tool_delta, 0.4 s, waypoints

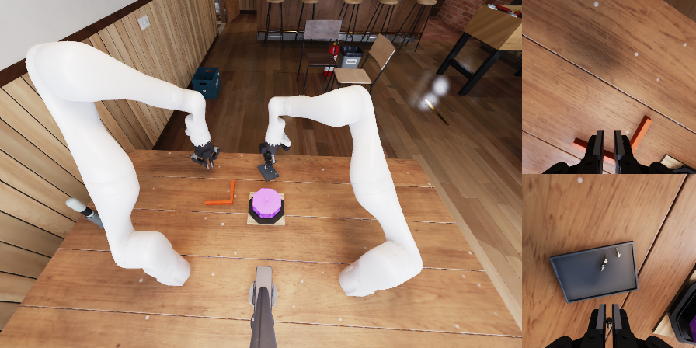R 31 735 644, -16 98 -12, 29 -7 -95, 6. L -238 658 579, 0 100 0, 89 0 46, 11. Camera 819, 0 79 62, 100 0 0

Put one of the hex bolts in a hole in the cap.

R497521496498485454494 L500500500
